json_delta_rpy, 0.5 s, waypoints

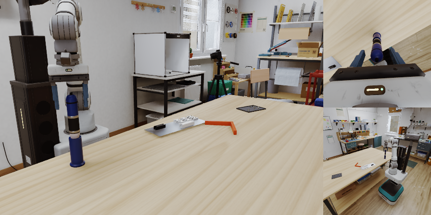R -205 -398 962, 0 0 -100, -89 46 0, 72. Base. Camera -601 -1089 1147, 74 62 -25, 64 -77 0

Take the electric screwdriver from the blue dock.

{"arm": {"position": {"x": 0.1, "y": -3.4, "z": -34.9}, "rotation": {"roll": 0.1, "pitch": 0.0, "yaw": 0.1}, "grip": 0.44}}
